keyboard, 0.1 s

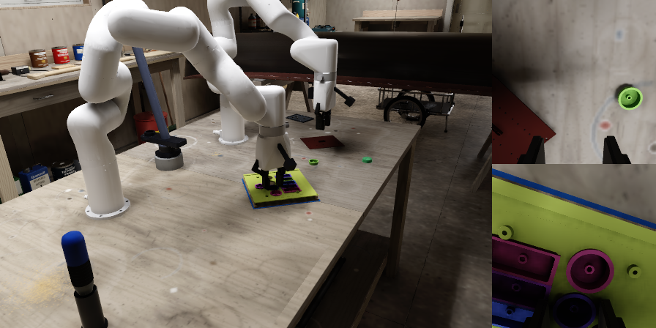R 61 511 1067, 0 100 -1, -89 0 -46, 39. L 261 421 1349, 0 100 0, -53 0 -85, 46. Camera 555, -2 39 92, 100 4 0

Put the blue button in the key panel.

R> r1 L> a2 f1 s3
